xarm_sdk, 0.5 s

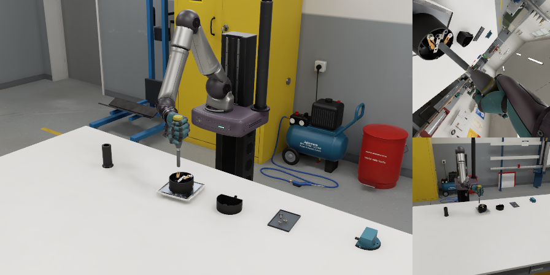R 553 144 231, 94 33 -7, -33 93 -16, 0, tips 36 63 103, 19 35 73, 6 34 74, -9 28 69, -20 27 69. Base. Camera 1723 1160 880, -74 -55 -38, -60 80 1
arm.set_servo_cartesian([552.6, 143.9, 231.2, -113.1, 80.1, -93.8])
arm.set_gripper_position(0)
arm.move_thumb(35.7, 62.9, 103.1)
arm.move_index(19.4, 34.5, 73.1)
arm.move_middle(5.7, 34.1, 73.6)
arm.move_ring(-8.7, 28.2, 69.1)
arm.move_little(-20.1, 27.5, 68.8)
base.move(0.0, 0.0, 0.0)

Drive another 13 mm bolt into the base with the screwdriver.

arm.set_servo_cartesian([552.8, 140.7, 234.0, -115.2, 80.2, -95.9])
arm.move_thumb(33.7, 73.9, 97.1)
arm.move_index(20.5, 42.4, 53.2)
arm.move_middle(4.7, 43.1, 50.6)
arm.move_ring(-10.4, 42.6, 51.5)
arm.move_little(-22.3, 40.6, 46.0)
base.move(0.0, 12.0, 0.0)
